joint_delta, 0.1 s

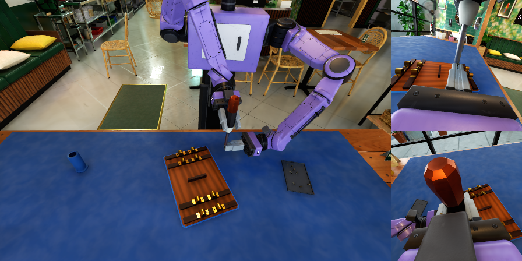R joints 142 -12 38 121 21 56 -44, 515 30 234, 84 23 -49, 26 -97 0, 35. L joints 80 40 50 91 71 -56 30, 495 35 108, 26 -97 -1, -97 -26 1, 2. Torso joints 763. Base. Camera 989 -58 634, -74 -5 -68, -9 100 2

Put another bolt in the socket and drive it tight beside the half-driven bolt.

R496497499499499502502491 L498501504501503494500498
